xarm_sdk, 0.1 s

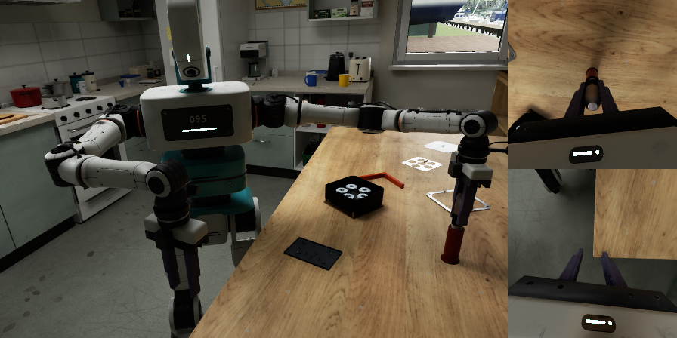R 531 -52 128, 0 0 -100, 59 81 0, 46. L 413 678 140, 0 -1 -100, 97 -25 0, 29. Base. Camera 1150 45 650, -92 10 -39, 13 99 -5
right.set_servo_cartesian([531.3, -52.0, 128.3, 179.9, 0.0, 143.7])
right.set_gripper_position(303)
left.set_servo_cartesian([412.6, 678.0, 139.9, 179.8, 0.3, 75.6])
left.set_gripper_position(195)
base.move(0.0, 0.0, 0.0)

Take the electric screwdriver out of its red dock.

right.set_servo_cartesian([531.2, -52.2, 128.4, 179.9, 0.0, 143.7])
left.set_servo_cartesian([412.6, 678.0, 146.9, 179.7, 0.2, 75.5])
left.set_gripper_position(2)
base.move(0.0, -0.1, 0.0)
